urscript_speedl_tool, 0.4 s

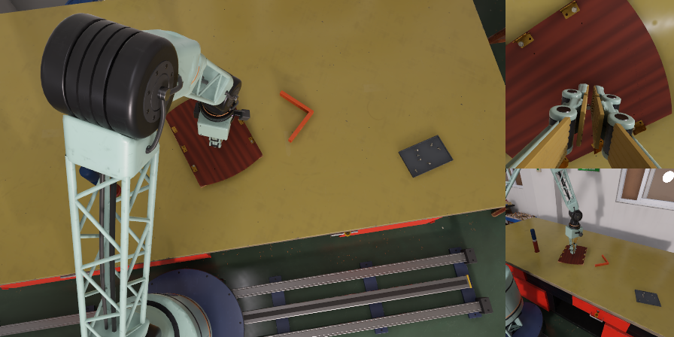R -120 1165 456, -10 99 0, -18 -2 -98, 6. Base. Camera 1235, -1 95 30, 100 1 0

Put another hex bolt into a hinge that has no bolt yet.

speedl(in_tool([-0.069, 0.004, 0.007, -0.01, 0.09, -0.55]), a=5)
rq_move(255)
set_base([0.000, 0.000, 0.000])
